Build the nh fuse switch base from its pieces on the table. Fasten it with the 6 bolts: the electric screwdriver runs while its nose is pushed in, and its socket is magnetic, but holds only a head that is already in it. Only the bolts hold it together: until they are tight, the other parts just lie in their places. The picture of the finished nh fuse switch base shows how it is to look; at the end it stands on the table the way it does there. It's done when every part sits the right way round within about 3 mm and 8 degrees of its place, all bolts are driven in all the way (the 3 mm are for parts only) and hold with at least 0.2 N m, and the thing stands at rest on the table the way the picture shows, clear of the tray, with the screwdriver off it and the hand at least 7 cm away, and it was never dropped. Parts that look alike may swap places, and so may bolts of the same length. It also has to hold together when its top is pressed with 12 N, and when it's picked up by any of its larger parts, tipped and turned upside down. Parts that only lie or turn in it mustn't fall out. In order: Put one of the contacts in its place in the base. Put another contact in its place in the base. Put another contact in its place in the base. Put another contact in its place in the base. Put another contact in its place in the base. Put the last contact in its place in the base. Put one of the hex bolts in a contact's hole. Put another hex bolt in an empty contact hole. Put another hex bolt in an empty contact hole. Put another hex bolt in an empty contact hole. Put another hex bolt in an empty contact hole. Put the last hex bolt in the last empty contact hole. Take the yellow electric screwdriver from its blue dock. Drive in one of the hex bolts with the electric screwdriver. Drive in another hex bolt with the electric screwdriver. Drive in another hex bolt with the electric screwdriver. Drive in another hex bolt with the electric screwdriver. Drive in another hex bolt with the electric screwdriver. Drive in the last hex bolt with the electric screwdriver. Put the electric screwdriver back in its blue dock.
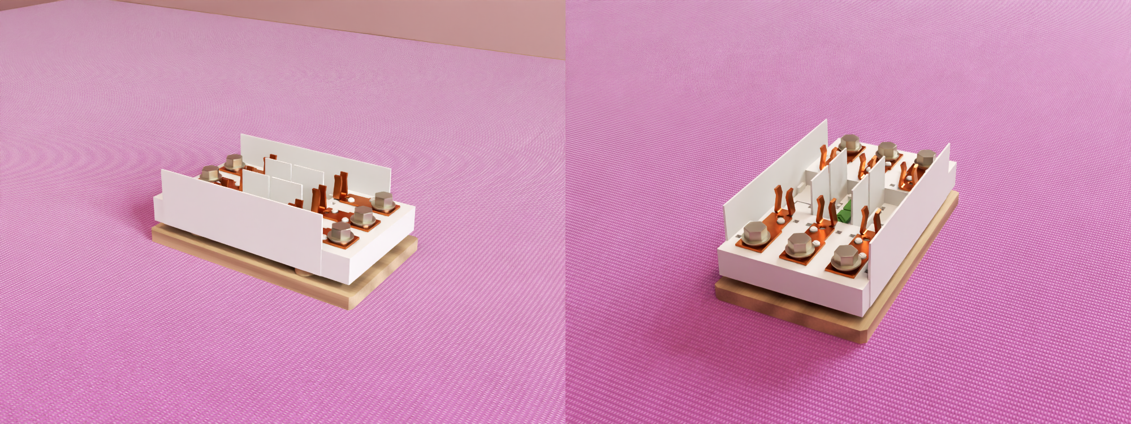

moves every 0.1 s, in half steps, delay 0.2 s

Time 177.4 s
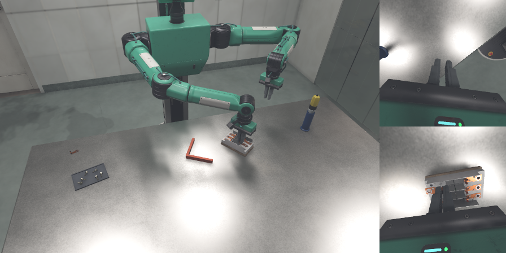C541 R567722478501600500423501564004e476656500 L609702541499600500423499564011e649649625

R496510502
R496510502
R498510502
R498510502
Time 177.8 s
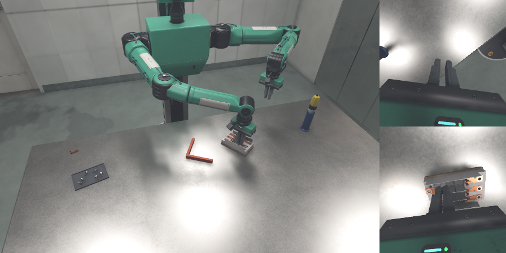C541 R567725478501600500423501564004e476658500 L609702541499600500423499564011e649649625

R498508502
R498504500
R498502502
R498502502
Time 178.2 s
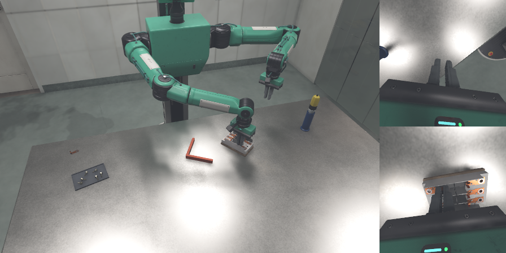C541 R567727478501600500423500564004e476659501 L609702541499600500423499564011e649649625

R498504502
hold
R498502502
R498504502
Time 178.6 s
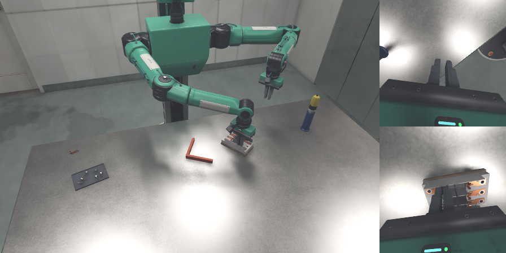C541 R567728478501600500423501564004e476659501 L609702541499600500423499564011e649649625

R498506502
hold
hold
hold
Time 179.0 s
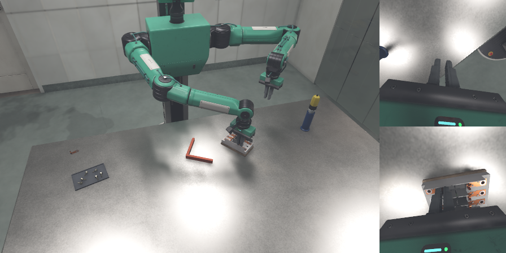C541 R567728478501600500423501564004e476659501 L609702541499600500423499564011e649649625

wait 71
R498502502500500500514
R498502502500500500507
hold
hold
hold
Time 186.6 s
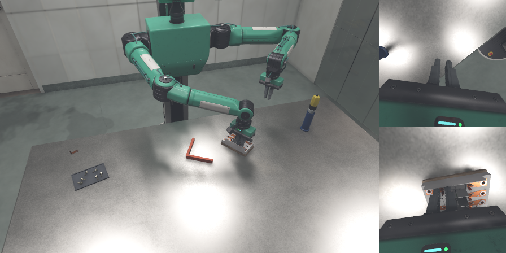C541 R567729478501600500423500564011e476660501 L609702541499600500423499564011e649649625

R496492502
R498488502
R498478502
R498470502
R494464502
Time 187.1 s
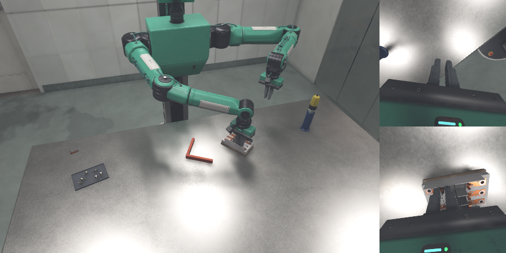C541 R567727478501600500423500564011e476659501 L609702541499600500423499564011e649649625

R488462501500502500500
R460468501500508500500
R426474499500516500500
R400486498502522500500
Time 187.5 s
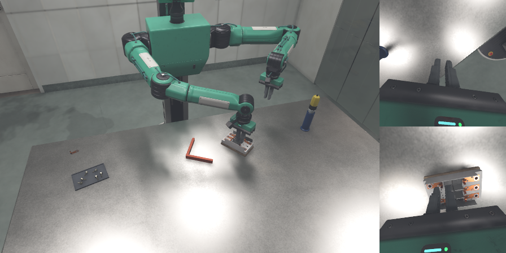C541 R563720478501600500425501566011e472655498 L609702541499600500423499564011e649649625

R390496499502526500504
R384502498500528500500
R386502501500526500497
R384502498502526500500
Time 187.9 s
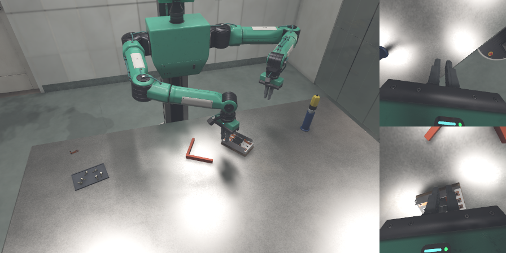C541 R545719478501600500435501576015e455653492 L609702541499600500423499564011e649649625

R384504498502528502500
R386504499502528502500
R386504499500526500500
R386506499500526500500
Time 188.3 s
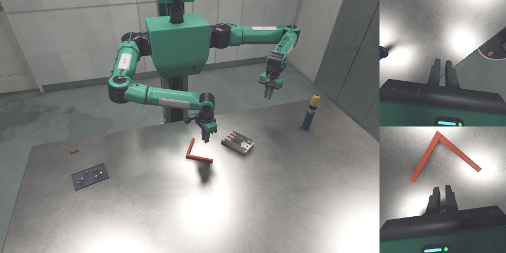C541 R521719477501600500451501587012e431652488 L609702541499600500423499564011e649649625

R386506501502526502500e399494515
R386504499502526502504 Le500506496
R384504498500526500500e398496527
R386506501500526500500
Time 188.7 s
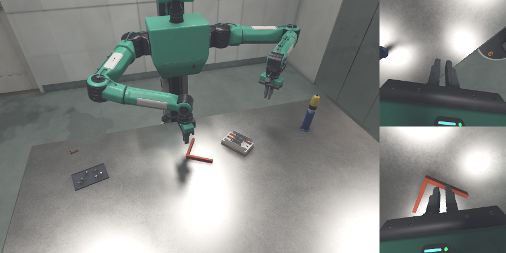C541 R495720476501600500471500596016e403652491 L609702541499600500423499564011e649649625

R388500499500526500500
R386504501502526502500
R386502501502526500500
R386502499500526500503
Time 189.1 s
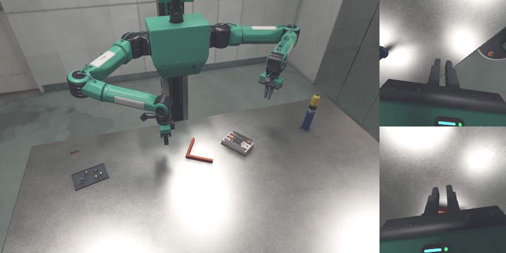C541 R474722476501600499487501599016e387651497 L609702541499600500423499564011e649649625

R388504499500526500500
R388504499500526502495e422494561
R386504499500526502500 Le500506496
R388504499500526500500
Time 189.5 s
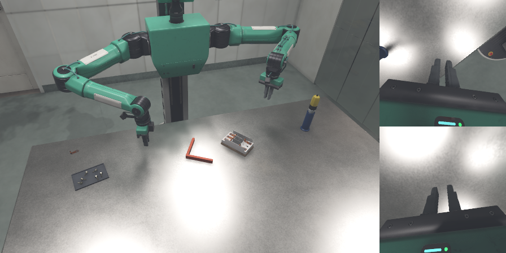C541 R451722476501600500506500600019e367652509 L609702541499600500423499564011e649649625

R388504501500526500500e435496570
R390500499500526500500
R390502501500526502500
R390504501500526502500
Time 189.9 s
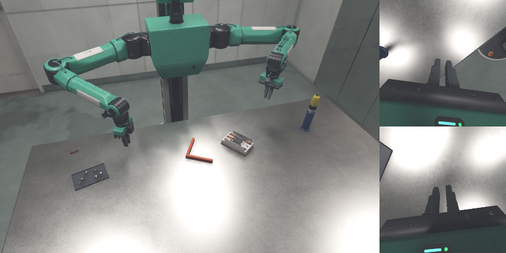C541 R427723475501600499525500597014e351651524 L609702541499600500423499564011e649650625

R388504501500526500504
R388504501500526500500
R388504501500528500500
R388504499500526502500
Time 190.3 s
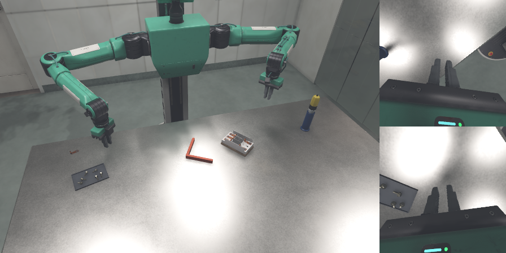C541 R404724475501600499543500590018e341650539 L609702541499600500423499564011e649650625

R386504499500526502500
R388504499500526500500
R388504499500526500503
R394504499500524500500
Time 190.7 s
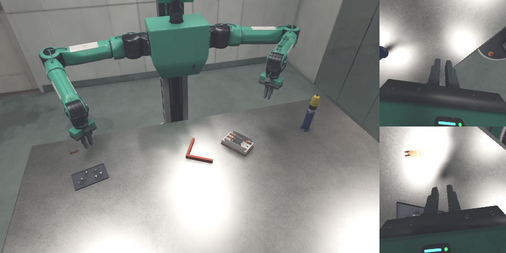C541 R377726475501600500561500579018e334650555 L609702541499600500423499564011e649650625

R404508500500522502495
R432512502500518502500
R464516502
R486512501
